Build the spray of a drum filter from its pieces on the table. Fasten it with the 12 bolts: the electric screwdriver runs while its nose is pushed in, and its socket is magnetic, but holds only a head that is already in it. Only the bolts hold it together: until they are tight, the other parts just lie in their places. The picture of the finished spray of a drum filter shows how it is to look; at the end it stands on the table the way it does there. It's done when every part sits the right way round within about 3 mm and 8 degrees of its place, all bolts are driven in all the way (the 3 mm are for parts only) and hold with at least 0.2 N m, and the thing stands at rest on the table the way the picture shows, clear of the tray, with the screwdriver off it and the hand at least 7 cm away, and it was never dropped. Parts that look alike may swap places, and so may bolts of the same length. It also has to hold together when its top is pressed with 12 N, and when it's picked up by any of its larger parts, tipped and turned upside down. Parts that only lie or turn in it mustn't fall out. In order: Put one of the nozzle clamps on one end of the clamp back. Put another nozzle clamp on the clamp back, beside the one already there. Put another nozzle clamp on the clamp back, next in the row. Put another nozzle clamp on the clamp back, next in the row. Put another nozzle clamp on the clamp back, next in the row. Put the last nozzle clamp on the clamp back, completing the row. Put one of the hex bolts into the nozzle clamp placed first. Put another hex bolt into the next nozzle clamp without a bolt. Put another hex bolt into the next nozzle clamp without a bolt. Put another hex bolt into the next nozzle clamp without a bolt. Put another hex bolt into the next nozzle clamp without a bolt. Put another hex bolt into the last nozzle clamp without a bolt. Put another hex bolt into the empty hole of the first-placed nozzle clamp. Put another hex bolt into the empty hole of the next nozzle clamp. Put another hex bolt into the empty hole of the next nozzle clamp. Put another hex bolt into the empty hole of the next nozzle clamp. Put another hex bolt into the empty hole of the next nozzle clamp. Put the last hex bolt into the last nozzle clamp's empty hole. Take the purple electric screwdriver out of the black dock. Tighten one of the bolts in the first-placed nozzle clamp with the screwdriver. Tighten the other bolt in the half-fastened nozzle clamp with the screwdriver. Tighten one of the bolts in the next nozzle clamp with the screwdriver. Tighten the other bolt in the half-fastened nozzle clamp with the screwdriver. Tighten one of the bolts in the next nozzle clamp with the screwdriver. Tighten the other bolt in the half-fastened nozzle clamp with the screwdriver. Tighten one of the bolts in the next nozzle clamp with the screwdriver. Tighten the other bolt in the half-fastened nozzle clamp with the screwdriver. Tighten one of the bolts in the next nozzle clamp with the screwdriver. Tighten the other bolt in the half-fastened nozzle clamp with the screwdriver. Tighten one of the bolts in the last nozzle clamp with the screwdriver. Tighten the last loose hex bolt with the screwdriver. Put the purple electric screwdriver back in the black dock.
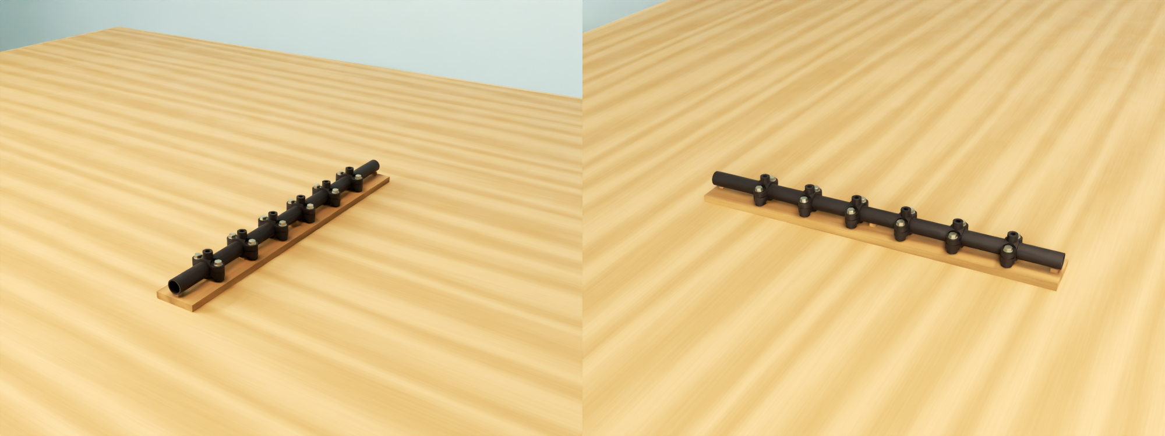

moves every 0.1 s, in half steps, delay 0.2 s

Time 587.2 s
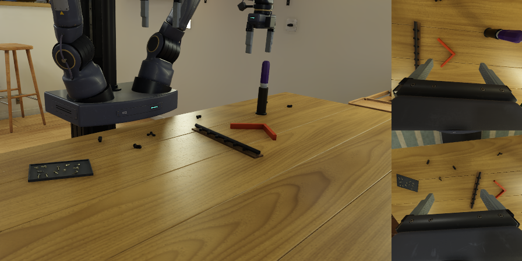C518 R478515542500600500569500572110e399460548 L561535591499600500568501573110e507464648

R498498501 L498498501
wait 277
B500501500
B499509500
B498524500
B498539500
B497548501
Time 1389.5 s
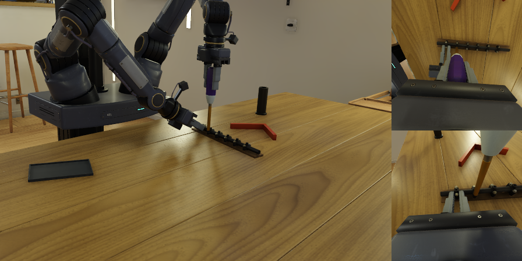C518 R512598559567553552560501420011e431507499 L517561549499600500561501421031e502470619

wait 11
L500504503
L500500503
L498496501
L498490501
L498484501
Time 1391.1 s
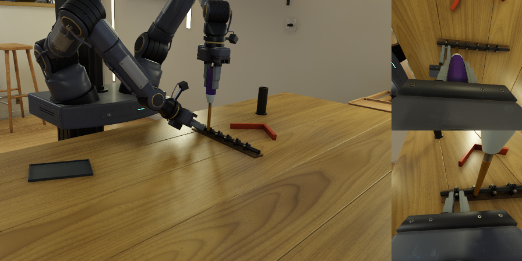C518 R512598559567553552560501420011e431507499 L517560549499600500561501421031e502470619

L498476504
L493472513
L488478527
L484484541
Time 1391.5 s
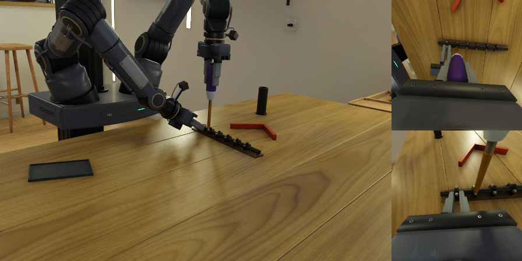C518 R512598559567553552560501420011e431507499 L517556550499600500561501421031e501469622

L481486550
L484494541
L490504520
L497506505
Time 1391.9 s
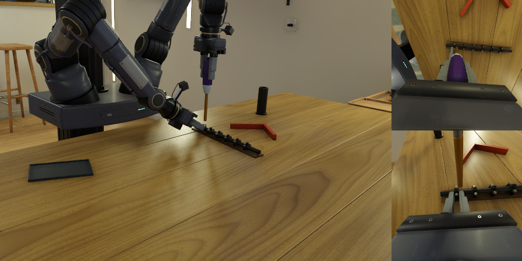C518 R512598559567553552560501420011e431507499 L513554560499600500561500421031e497465630

L498502501
hold
hold
hold
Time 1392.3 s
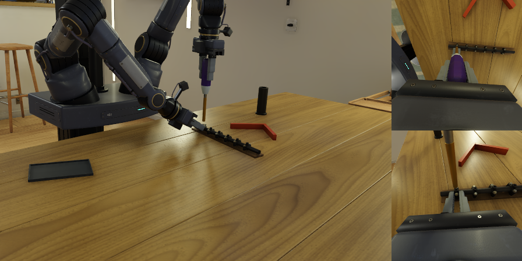C518 R512598559567553552560501420011e431507499 L513556560499600500561501421031e497465630

hold
hold
hold
hold
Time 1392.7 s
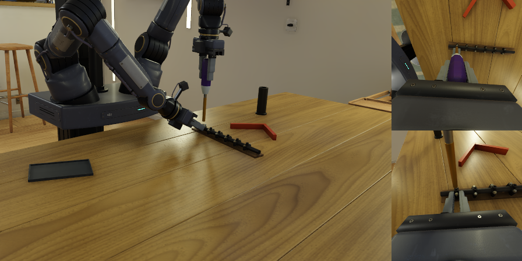C518 R512598559567553552560501420011e431507499 L513556560499600500561501421031e497465630

hold
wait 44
L500498503
L502498503
L505500503
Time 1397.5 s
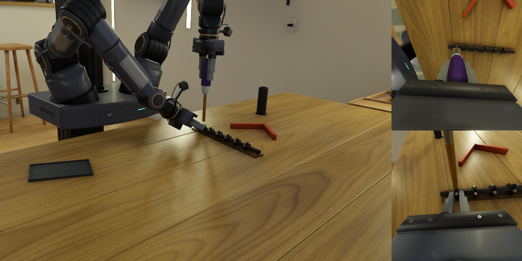C518 R512598559567553552560501420011e431507499 L513556560499600500561501421031e497465630

L507502505
L504506505
L501504502
L500502500
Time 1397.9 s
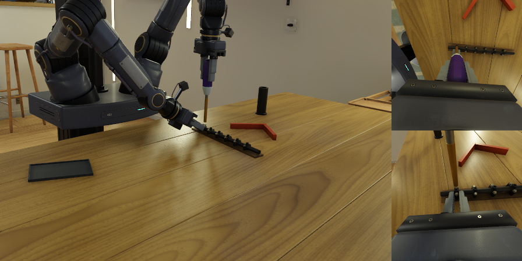C518 R512598559567553552560501420011e431507499 L515557561499600500561501421031e498466630

hold
hold
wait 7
L497500502
L497504502
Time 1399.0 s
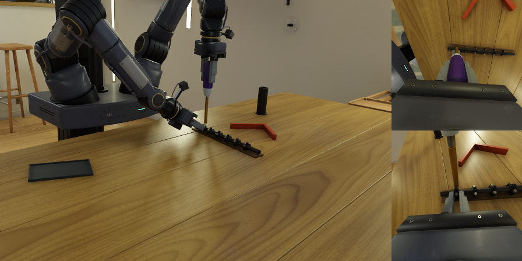C518 R512598559567553552560501420011e431507499 L515558561499600500561501421031e498466630

L498506501
L498506501
L498506501
L498508501
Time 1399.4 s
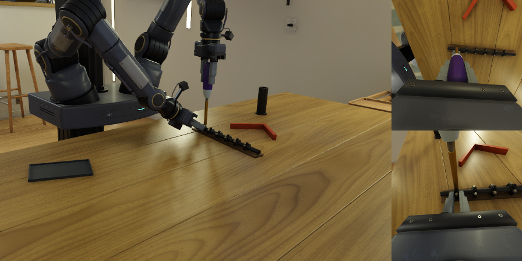C518 R512598559567553552560501420011e431507499 L515559561499600500561501421031e498466629

hold
hold
hold
hold
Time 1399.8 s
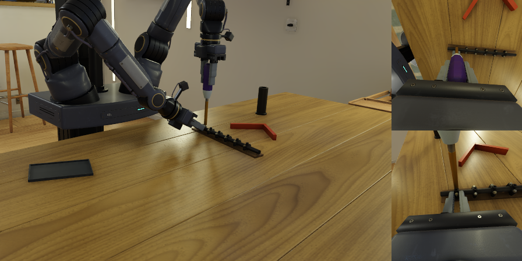C518 R512598559567553552560501420011e432507499 L515559561499600500561501421031e498466629

L498506501
hold
hold
hold
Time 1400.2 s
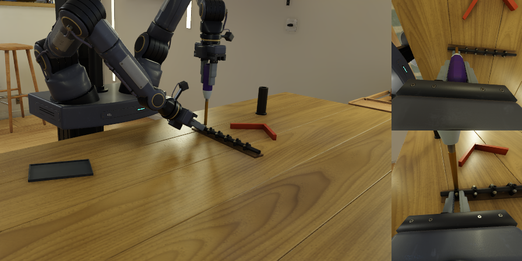C518 R512598559567553552560501420011e432507499 L515560561499600500561501421031e498466629

hold
hold
L498506501
hold
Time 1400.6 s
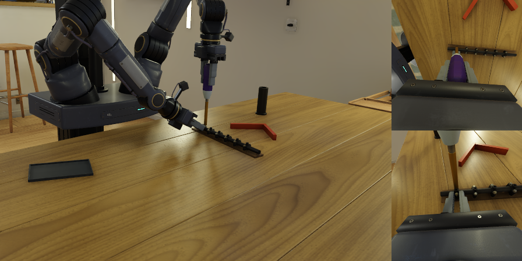C518 R512598559567553552560501420011e431507499 L515560561499600500561501421031e498466629

hold
hold
hold
hold
